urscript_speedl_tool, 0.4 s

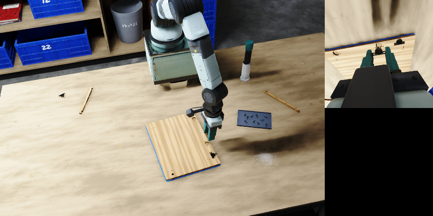R 122 1100 923, -6 100 -2, 29 0 -96, 33. Camera 1173, -5 71 70, 100 6 0

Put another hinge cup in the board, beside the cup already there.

speedl(in_tool([0.005, 0.001, 0.005, 0.00, 0.00, 0.00]), a=5)
rq_move(255)
